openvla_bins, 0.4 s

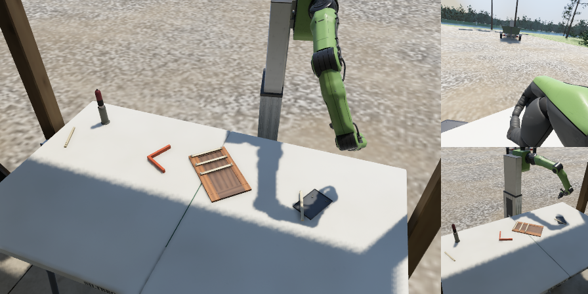R 525 -1 1539, -10 37 92, 91 -35 24, 0, tips 18 39 106, 19 52 108, 7 44 68, -10 41 61. Base. Camera 1197, -1 -76 -65

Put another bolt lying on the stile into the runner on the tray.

128 128 128 128 128 128 0 128 128 128 128 128 128 128 128 128 128 128 128 140 128 128
